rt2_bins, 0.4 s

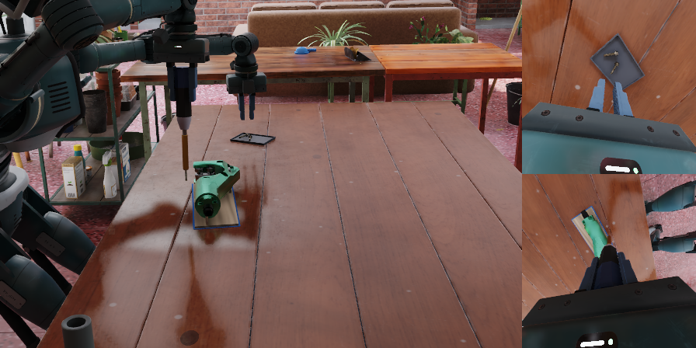R 419 -118 261, -2 -7 -100, -99 14 1, 31. L 530 377 83, -1 3 -100, 98 21 -1, 16. Base. Camera 631 -1541 591, -3 94 -34, 100 2 -2

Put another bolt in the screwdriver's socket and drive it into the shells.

0 134 120 128 129 125 71 255 133 137 129 122 126 98 218 128 128 128
